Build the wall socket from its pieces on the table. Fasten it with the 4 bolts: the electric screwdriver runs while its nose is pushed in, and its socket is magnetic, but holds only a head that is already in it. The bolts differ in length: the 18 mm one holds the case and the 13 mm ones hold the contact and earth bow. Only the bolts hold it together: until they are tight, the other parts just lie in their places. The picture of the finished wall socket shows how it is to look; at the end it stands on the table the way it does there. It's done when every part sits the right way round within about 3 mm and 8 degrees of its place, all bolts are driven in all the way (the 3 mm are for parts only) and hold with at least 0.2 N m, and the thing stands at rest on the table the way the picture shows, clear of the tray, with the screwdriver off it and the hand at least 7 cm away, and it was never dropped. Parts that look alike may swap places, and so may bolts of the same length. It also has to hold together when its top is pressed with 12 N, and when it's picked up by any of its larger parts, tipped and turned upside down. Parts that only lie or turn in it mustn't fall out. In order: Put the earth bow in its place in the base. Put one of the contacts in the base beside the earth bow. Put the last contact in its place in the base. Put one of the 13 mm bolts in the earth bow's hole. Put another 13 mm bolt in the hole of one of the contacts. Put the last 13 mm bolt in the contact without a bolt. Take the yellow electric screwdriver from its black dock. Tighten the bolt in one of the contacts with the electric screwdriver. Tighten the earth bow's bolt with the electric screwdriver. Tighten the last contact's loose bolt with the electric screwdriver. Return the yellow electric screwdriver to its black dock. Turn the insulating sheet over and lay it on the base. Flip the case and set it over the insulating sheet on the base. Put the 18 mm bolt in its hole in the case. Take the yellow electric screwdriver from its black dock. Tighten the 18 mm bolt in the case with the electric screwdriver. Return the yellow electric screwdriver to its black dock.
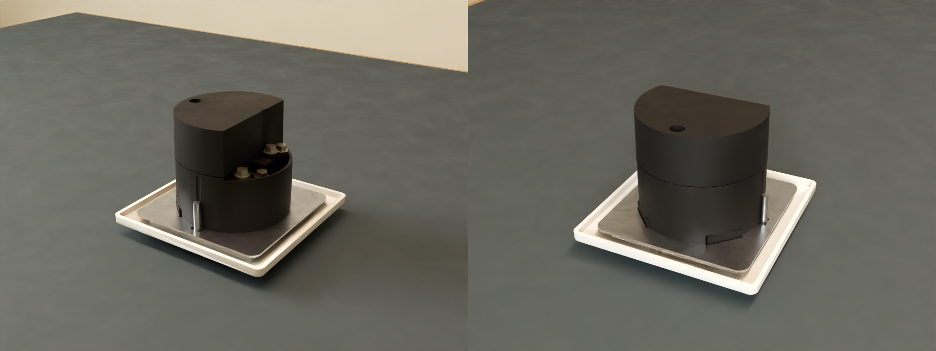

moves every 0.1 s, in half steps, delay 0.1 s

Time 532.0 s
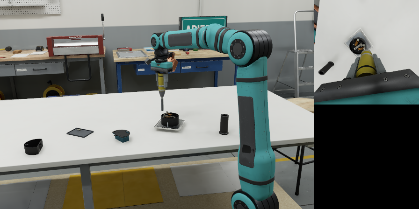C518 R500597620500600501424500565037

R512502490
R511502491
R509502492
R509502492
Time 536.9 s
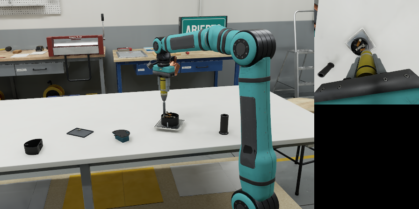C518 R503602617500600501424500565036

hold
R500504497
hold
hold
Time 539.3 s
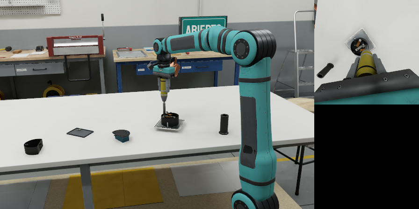C518 R503603617500600501424499565037

hold
R502506499
hold
R500506497
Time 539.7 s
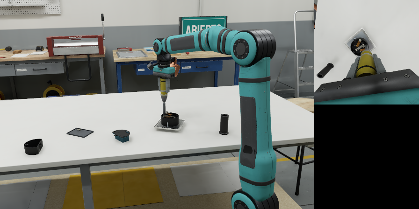C518 R503603617500600501424499565037

hold
hold
hold
hold
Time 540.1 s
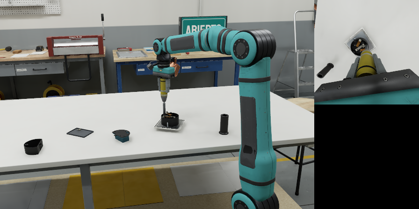C518 R503603617500600501424499565037

hold
hold
hold
hold
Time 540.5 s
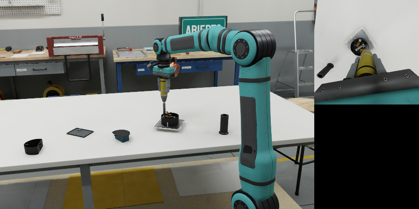C518 R503603617500600501424499565037

hold
hold
hold
hold
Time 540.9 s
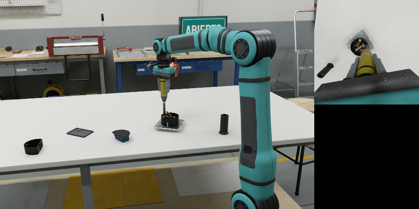C518 R503603617500600501424499565037

hold
hold
hold
hold
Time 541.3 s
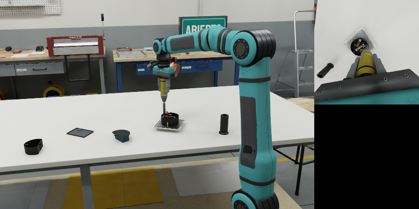C518 R503603617500600501424499565037

hold
hold
hold
hold
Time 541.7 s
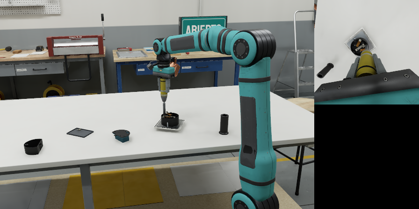C518 R503603617500600501424499565037

hold
hold
hold
hold
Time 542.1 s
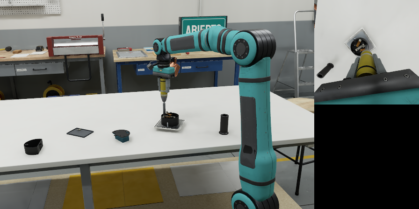C518 R503603617500600501424499565037

hold
hold
hold
hold
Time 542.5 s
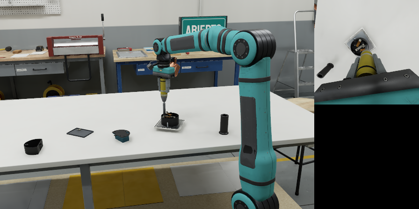C518 R503603617500600501424499565037

hold
hold
hold
hold
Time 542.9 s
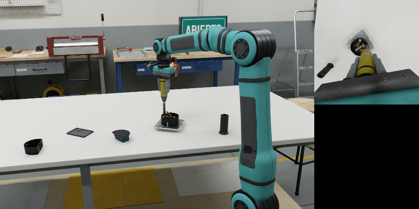C518 R503603617500600501424499565037

hold
hold
hold
hold
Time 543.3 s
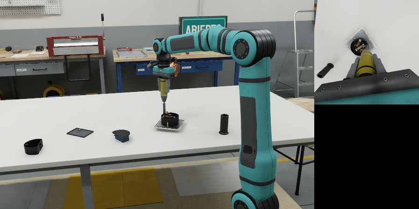C518 R503603617500600501424499565037

hold
hold
hold
hold
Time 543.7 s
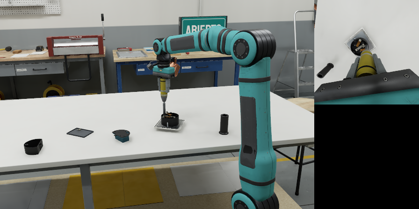C518 R503603617500600501424499565037

hold
hold
hold
hold
hold
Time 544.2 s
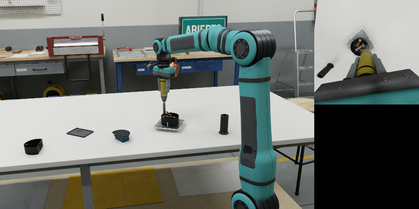C518 R503603617500600501424499565037

hold
hold
hold
hold
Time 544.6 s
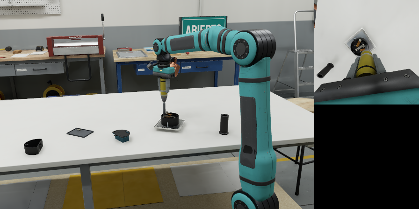C518 R503603617500600501424499565037

hold
hold
hold
hold
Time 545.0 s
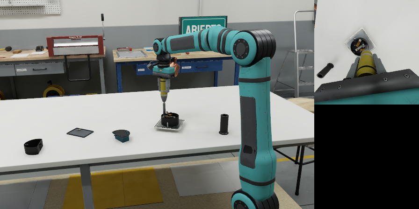C518 R503603617500600501424499565037

R502502499
R502496499
R502488499
R502478506
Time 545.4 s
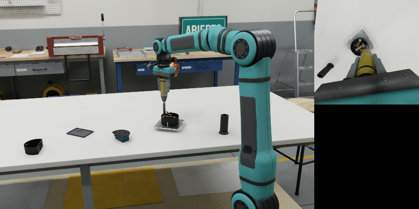C518 R503603617500600501424499565037

R502468517
R504460526
R505462527
R506470516
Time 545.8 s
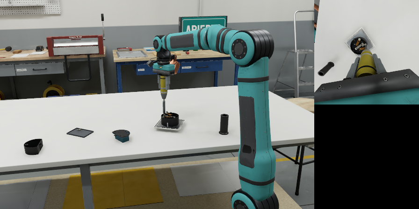C518 R503599620500600500424500565037

R505482509
hold
hold
hold
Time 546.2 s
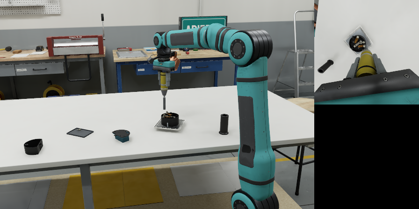C518 R503596622500600501424499565037

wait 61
R506496498
R509498495
R512498495
R513498497
R514496498
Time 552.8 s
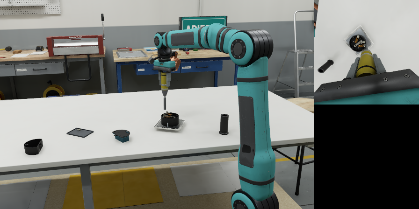C518 R504597622500600501424499565037

R516496497
R515496495
R513498497
R510498497
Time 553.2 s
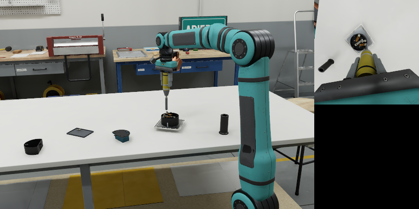C518 R506597622500600501424499565037

R510498497
R512498495
R513498497
R513500497
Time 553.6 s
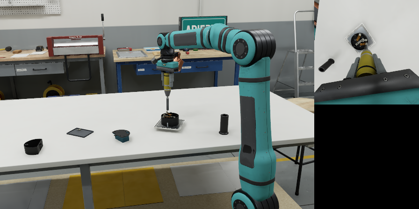C518 R508597621500600501424499565037

R514498498
R513500497
R510502499
R504504499
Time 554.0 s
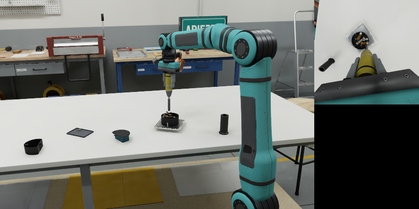C518 R510598621500600501424499565037

R502504499
R499502498
hold
R499496498
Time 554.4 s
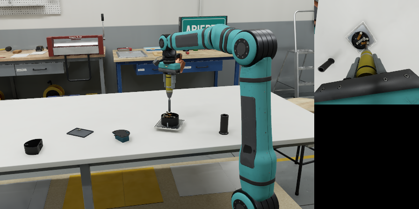C518 R510599621500600501424499565037

hold
R499494498
R497494497
R496494498
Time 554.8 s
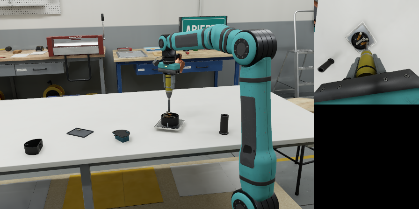C518 R509599621500600501424499565037

R496494498
R496494498
hold
R500494497
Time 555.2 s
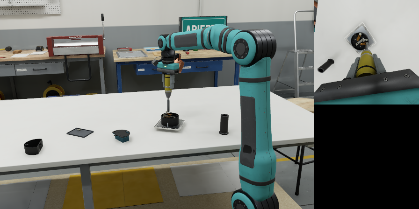C518 R508599621500600501424499565037

R505492496
R506490498
hold
hold
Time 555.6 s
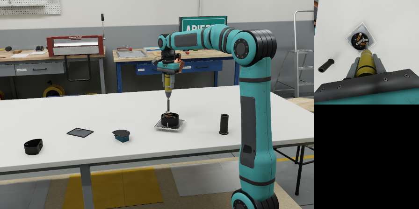C518 R509599621500600501424499565037

hold
hold
hold
hold
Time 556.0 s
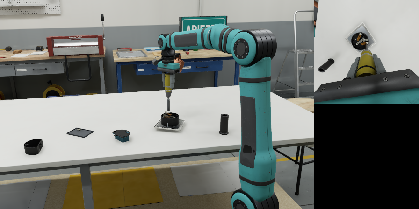C518 R509599621500600501424499565037

hold
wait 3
R503490497
R502484496
R502478490
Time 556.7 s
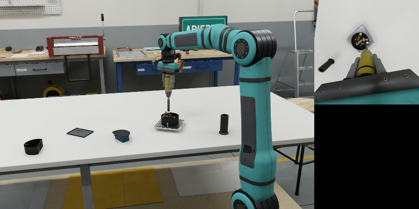C518 R509598621500600501424499565037

R500478484
R502482480
R500490482
hold
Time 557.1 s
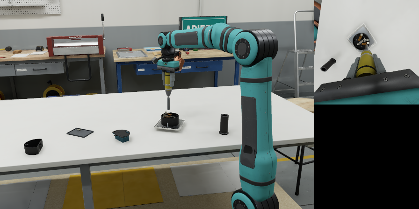C518 R509596619500600501424499565037

hold
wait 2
R503496497
hold
hold
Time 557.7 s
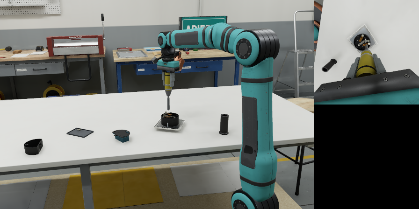C518 R509596618500600501424499565037

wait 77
R497496500
R493496501
R490498501
R490500501
R492500499
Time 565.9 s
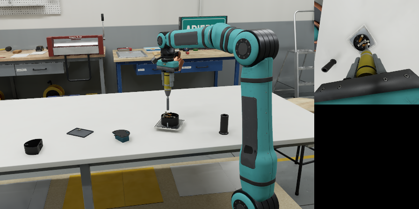C518 R508596618500600501424499565037

R492498499
R493498498
R492498499
R492498499
